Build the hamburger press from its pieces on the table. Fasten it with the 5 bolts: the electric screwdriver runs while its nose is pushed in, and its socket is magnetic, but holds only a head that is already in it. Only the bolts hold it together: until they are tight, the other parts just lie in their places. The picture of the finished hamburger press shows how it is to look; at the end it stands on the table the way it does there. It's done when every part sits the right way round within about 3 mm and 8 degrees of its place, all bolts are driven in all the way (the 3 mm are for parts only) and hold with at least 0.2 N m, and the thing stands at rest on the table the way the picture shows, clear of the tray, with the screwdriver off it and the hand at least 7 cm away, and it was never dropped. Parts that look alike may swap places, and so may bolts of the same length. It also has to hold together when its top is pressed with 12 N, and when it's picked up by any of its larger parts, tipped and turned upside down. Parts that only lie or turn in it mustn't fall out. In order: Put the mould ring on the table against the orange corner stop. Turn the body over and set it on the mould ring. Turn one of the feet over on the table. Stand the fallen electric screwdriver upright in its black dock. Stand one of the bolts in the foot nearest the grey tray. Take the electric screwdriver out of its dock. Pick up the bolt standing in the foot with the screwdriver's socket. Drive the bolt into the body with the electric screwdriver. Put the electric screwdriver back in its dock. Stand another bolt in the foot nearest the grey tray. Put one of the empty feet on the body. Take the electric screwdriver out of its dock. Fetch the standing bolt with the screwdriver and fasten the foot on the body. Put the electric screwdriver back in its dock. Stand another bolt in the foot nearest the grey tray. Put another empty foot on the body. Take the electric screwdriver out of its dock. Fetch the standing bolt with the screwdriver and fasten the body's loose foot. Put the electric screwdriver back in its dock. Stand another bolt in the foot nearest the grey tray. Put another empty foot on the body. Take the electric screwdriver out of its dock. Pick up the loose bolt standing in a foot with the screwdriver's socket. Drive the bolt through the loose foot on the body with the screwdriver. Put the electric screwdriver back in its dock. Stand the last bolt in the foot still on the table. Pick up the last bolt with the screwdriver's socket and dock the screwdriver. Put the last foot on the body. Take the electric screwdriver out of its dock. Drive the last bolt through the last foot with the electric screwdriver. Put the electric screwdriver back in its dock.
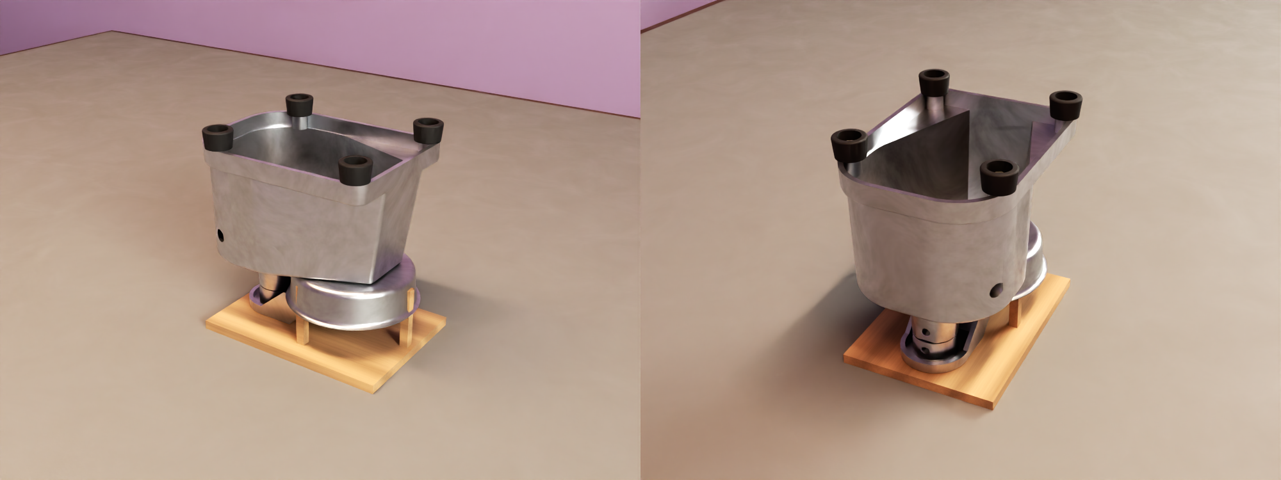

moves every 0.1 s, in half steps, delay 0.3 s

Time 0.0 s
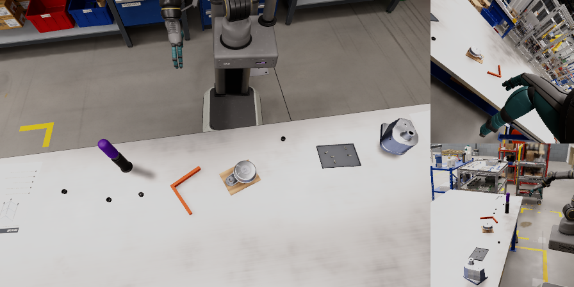C562 R464647413499600501500501400081t513490603i518589604m503589605e507588503

R499500498
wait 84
B502501501
B509504503
B521511508
B534518514
B545524519
B553528521
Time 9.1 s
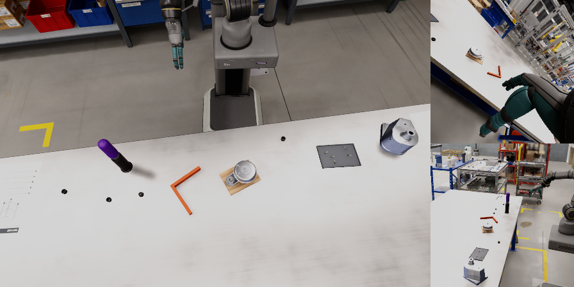C562 R465646412499600501500501400081t513490603i518589604m503589605e507588502

B557531523
B557531523
B553529522
B546524518
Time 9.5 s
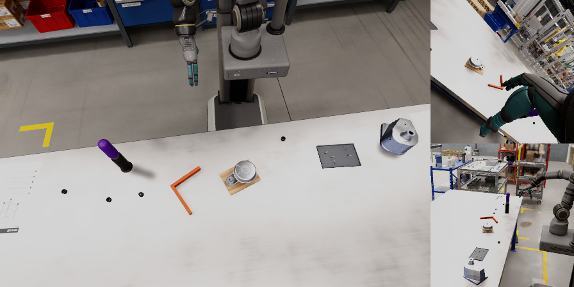C562 R480647390499600501505501400081t513490603i518589604m503589605e516588485

B535518514
B522511509
hold
hold
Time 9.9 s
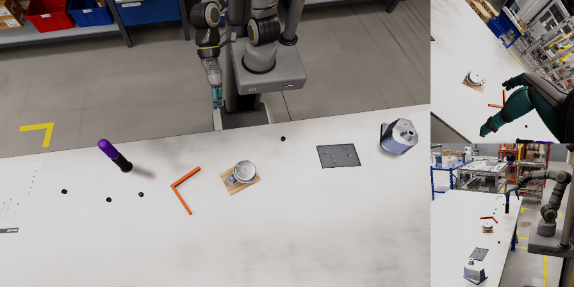C562 R497647368499600501511501401081t513490603i518589604m503589605e528588464

hold
hold
hold
hold
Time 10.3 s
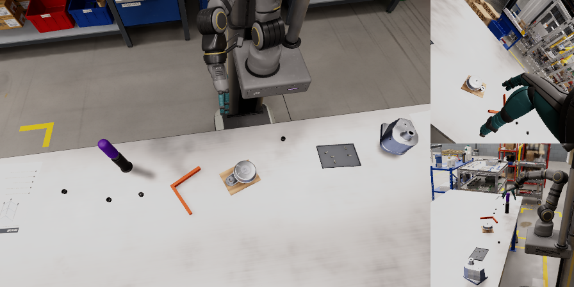C562 R500647364499600501512501401081t513490603i518589604m503589605e531588458

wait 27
R502494492500504500500
R508486482500508500500
R516494466500520500500
R524514453500532500500
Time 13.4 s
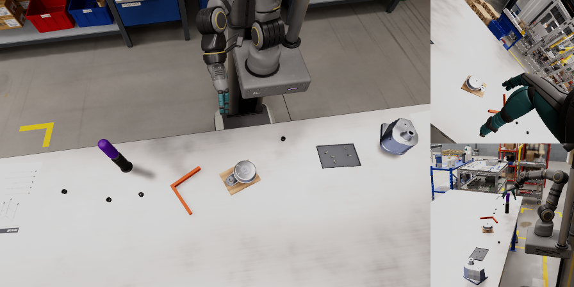C562 R500647364499600501512501401081t513490603i518589604m503589605e531588458

R532538442500542500500
R535556438500546500500
R536566437500548500500
R535572438500548500500
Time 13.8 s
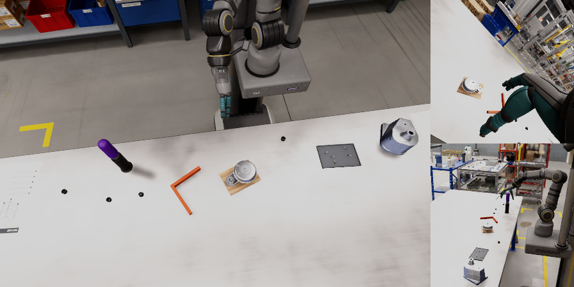C562 R503646359499600501501501400081t513490603i518589604m503589605e533587456

R535576438500548500500
R535580438498548501500
R534584436498550501500
R535588434498550501500
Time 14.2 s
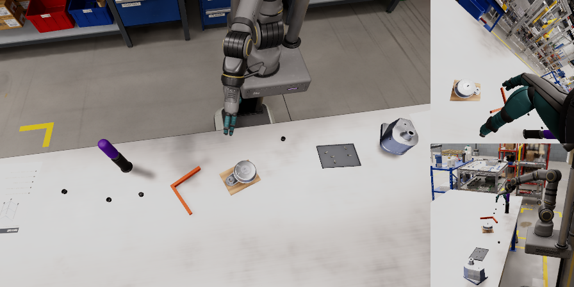C562 R508657350499600502475501403081t513490603i518589604m503589605e538585447

R535594431497548499500
R537600430497548499500
R536602435498542501500
R530598443498534501500
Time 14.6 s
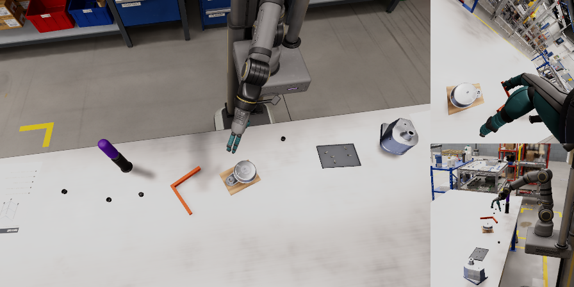C562 R514670340499600502450501413081t513490603i518589604m503589605e542586432

R524584455498522501500
R513570470
R507548483
R502528492500502500500
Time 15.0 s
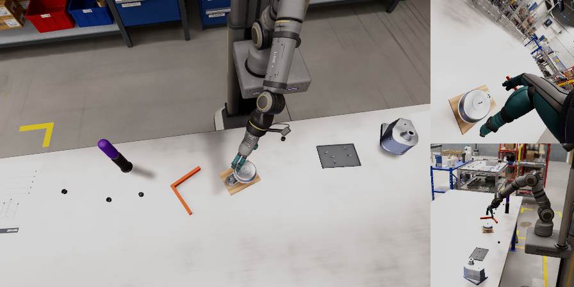C562 R519686330500600502432501426081t513490603i518589604m503589605e549592414

hold
hold
hold
hold
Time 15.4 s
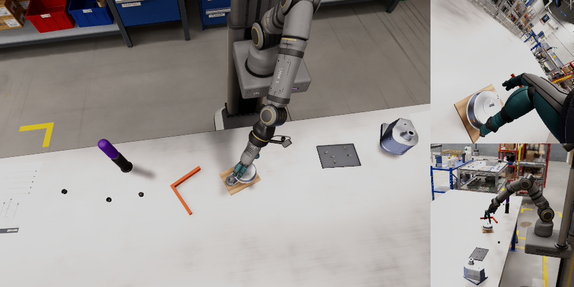C562 R521694327500600501430501429081t513490603i518589604m503589605e554597406

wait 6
R499502498
R497510499
R496520500
R495532503
R493538504
R495540503
R495536503
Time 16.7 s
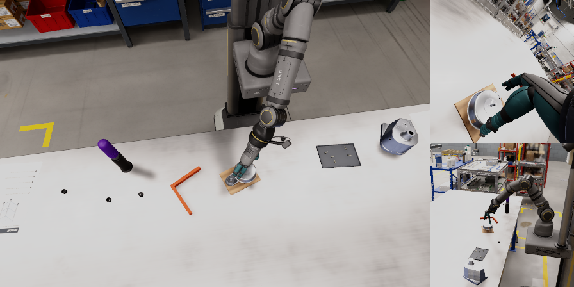C562 R521695327500600501430501429081t513490603i518589604m503589605e554598405

R498530501
R498522501
R497514499
hold
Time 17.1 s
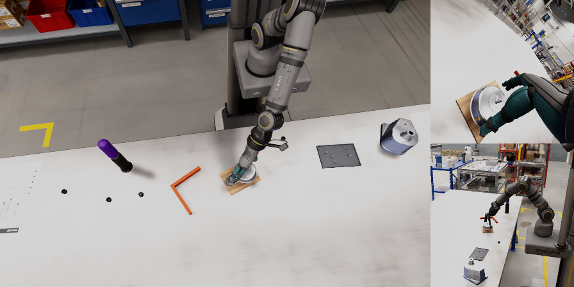C562 R520701328500600501430501429081t513490603i518589604m503589605e556601401

hold
R500500500t500504501i500496501m500496500
Rm500495500
Rt500504501i500495501m500495500
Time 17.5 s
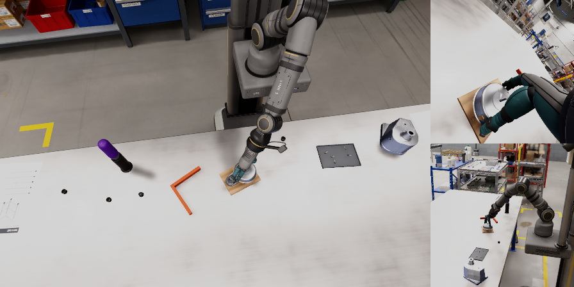C562 R520704328500600501430501429081t513490603i518589604m503589605e558603400

Rt500506500i500494500m500495500
Rt500506500m500495500
Rt500501500i500501500m500495500
Rt500513502i500492502
Rt501531501i499480502m500491500
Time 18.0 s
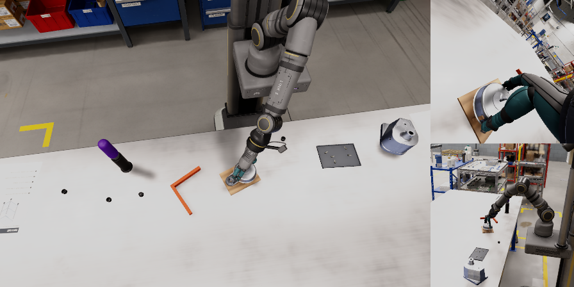C562 R520704328500600501430501429077t513494604i518584605m503584605e558603400

Rt502547495i499468499m500485499
Rt503547494i499468499m500484499
Ri499468498
Rt503547493
hold
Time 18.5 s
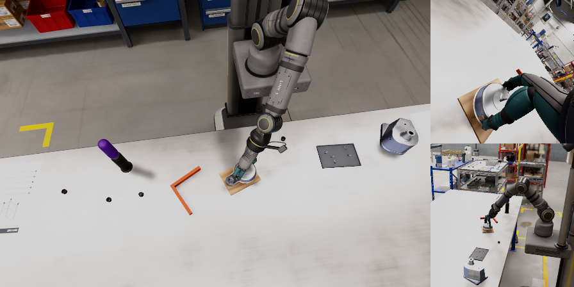C562 R520704328500600501430501429072t513497605i518582606m503582605e558603400

hold
Rm501484499
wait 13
R499496498
R499492498t502546493
R499486498
R499480498
R497476499500508500500
R496472497500516500500t503546493
R495474496500528500500
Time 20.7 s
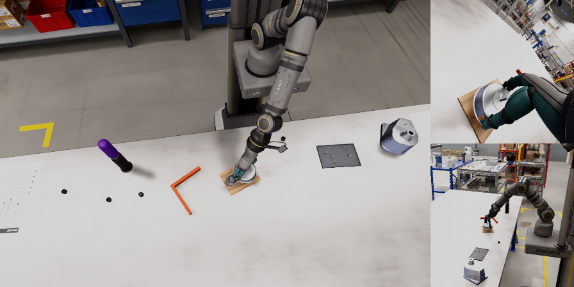C562 R520704328500600502430501429071t513498605i518582606m503582605e557602400

R496478493498534501500
R494482494500540500500
R493484492500542500500
R492486493500544500500
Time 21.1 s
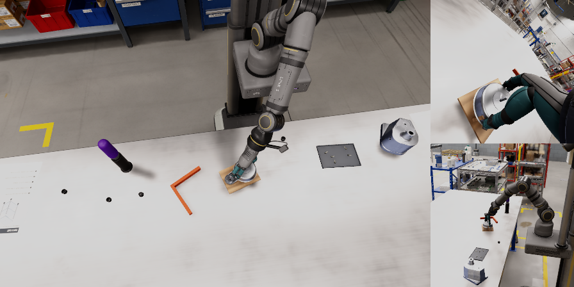C562 R519700327500600501425501434071t512498605i518582606m503582605e556601401

R493488490500544500500
R493488492500544500500
R492486493500544500500
R492486493500544500500
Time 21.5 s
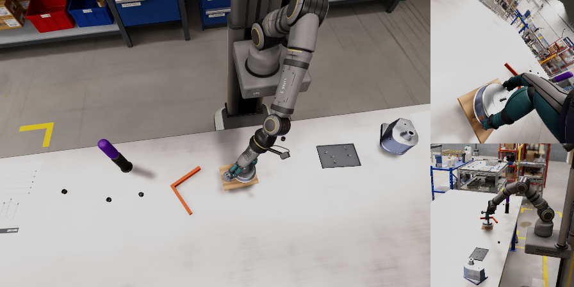C562 R518697326501600501412501452071t512498605i518582606m503582605e558603400

R490486494501544502500
R489488492501544502500
R489488492500542500500
R489490492500542500500
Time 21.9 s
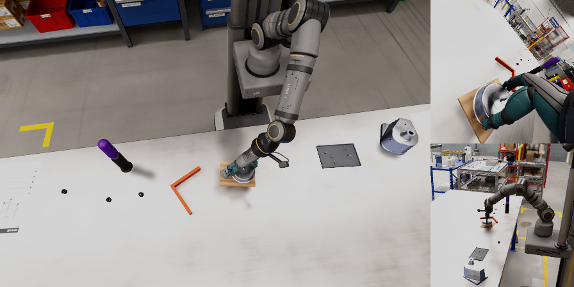C562 R517696325501600501403501475071t512498605i518582606m503582605e559606397

R488488491500542500500
R488488491500544500500
R487488493500544500500
R485488494500544500500
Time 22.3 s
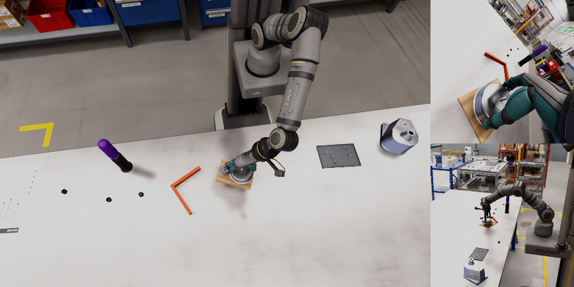C562 R516694324501600501400501499071t512498605i518582606m503582605e559610393

R484486495500544500500
R485486494500544500500t504546493
R485488494500542500500
R486490496500540500500
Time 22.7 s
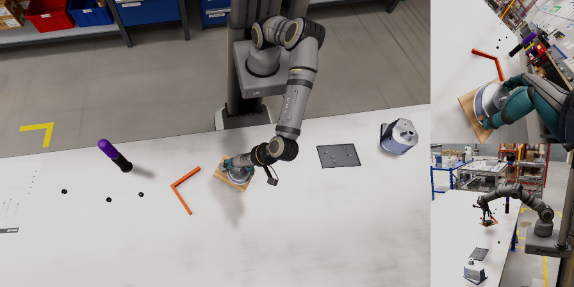C562 R514692323501600500403501523071t512498605i518582606m503582605e557615389

R486492496501534502500
R487492498501528502500m501484499
R490494499500520500500t502546493
R493496499500512500500
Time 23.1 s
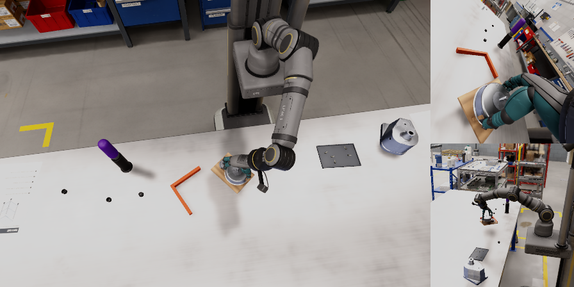C562 R512690322501600500411501546071t513498605i518582606m503582605e554621385

hold
hold
R498498501500502500500
hold
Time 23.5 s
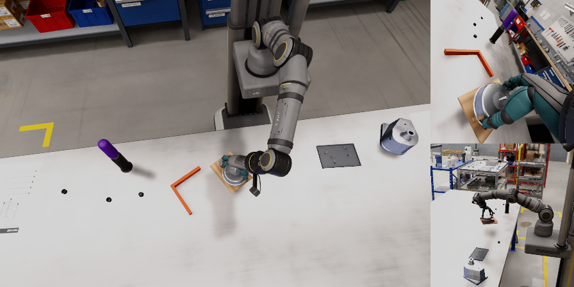C562 R510690322501600500418501557071t513498605i518582606m503582605e551625383

hold
B501499500
B504491500
R500498500 B510477500
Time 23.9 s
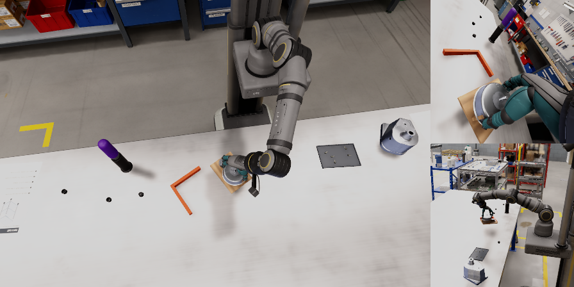C562 R510690322501600500419501558071t513498605i518582606m503582605e551626382

B516461500
B520451500
Ri498469498 B522447500
B521450500
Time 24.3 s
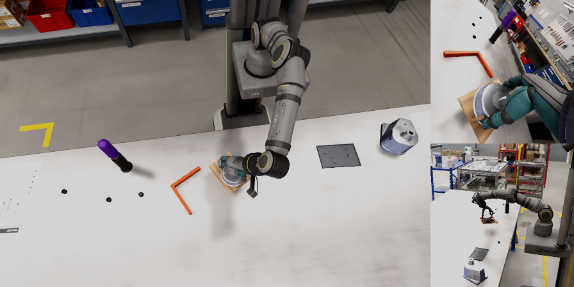C562 R508689320500600499419500558071t513498605i518582606m503582605e548626380

Rm502484499 B517459500
B511473500
hold
hold
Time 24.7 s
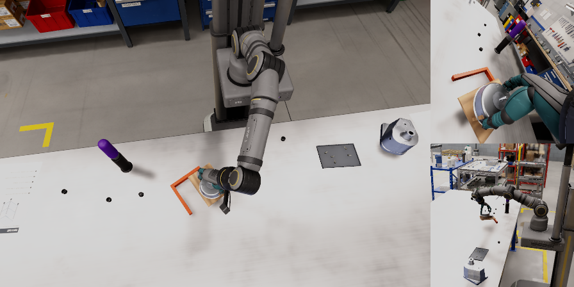C562 R488690309501600500419501558071t513498605i517582605m503582605e529626370

hold
hold
hold
Rt502545493
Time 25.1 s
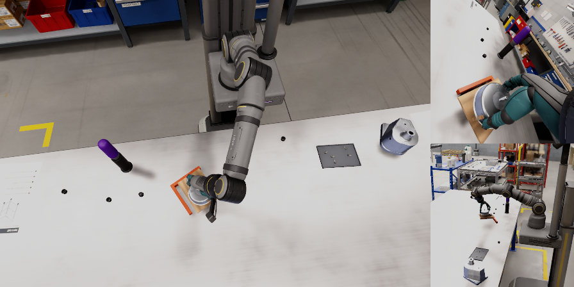C562 R482690306501600500419501558071t513498605i517582605m504582605e522626366

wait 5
Rt501545494
hold
hold
hold
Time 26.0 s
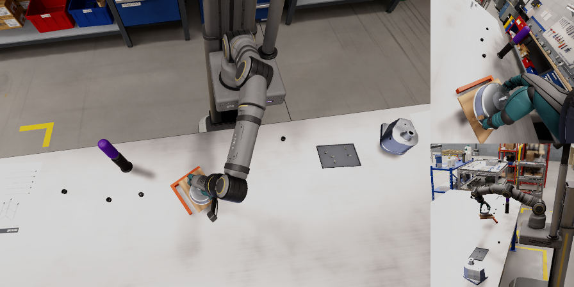C562 R482690306501600500419501558071t513498605i517582605m504582605e523626366

hold
Rt503545494
hold
Rm501484500
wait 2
Rm501483499
